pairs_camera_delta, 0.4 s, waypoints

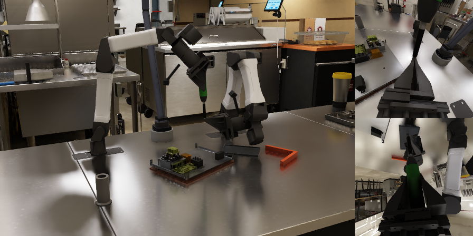R 98 -118 1509, 70 69 20, -2 -26 97, 30. L 119 7 1544, -98 20 -6, -11 -25 96, 1. Camera 1307, -2 -96 -26

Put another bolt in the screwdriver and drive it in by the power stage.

R: position x=+1 y=-1 z=+0 rotation rx=+0.1 ry=+0.0 rz=-0.5 grip=-10 | L: rotation rx=+0.1 ry=+0.0 rz=+0.0 grip=-1
